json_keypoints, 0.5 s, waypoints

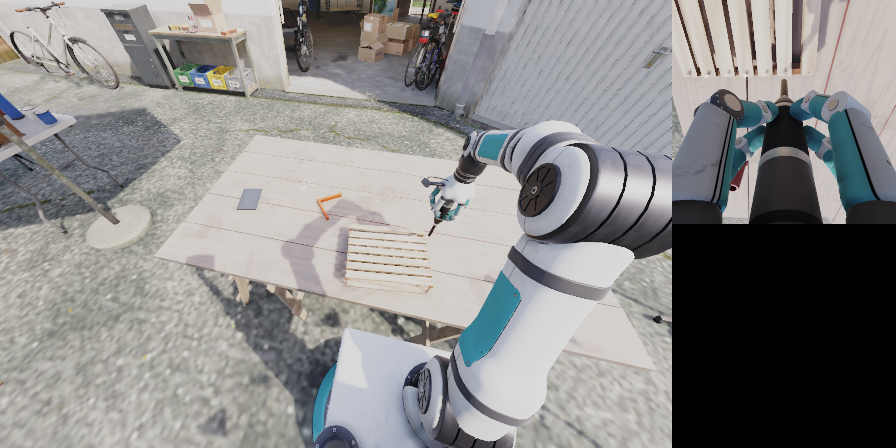R 599 -40 1003, -1 3 -100, 67 -74 -3, 29, tips 0 -22 145, 22 -7 145, 13 18 145, -13 17 144, -21 -7 145. Base. Head 13 51. Camera 17 204 1577, 61 14 -78, 22 -97 0
{"arm": {"points": [600.1, -43.3, 1122.9, 582.4, -21.6, 1003.7, 615.0, -57.6, 1002.2], "thumb": [0.0, -22.5, 145.1], "index": [21.9, -7.5, 145.2], "middle": [13.5, 18.3, 144.9], "ring": [-13.1, 17.4, 144.3], "little": [-20.6, -6.8, 144.9]}, "base": [0.0, 0.0, 0.000], "head": [0.224, 0.893]}

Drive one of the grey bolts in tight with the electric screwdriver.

{"arm": {"points": [601.5, -39.9, 1123.9, 588.9, -23.0, 1004.6, 612.0, -48.0, 1003.5], "thumb": [0.0, 6.1, 125.8], "index": [-15.9, 4.3, 114.8], "middle": [-11.4, -11.8, 113.9], "ring": [11.9, -10.6, 115.3], "little": [15.4, 3.7, 115.9]}}
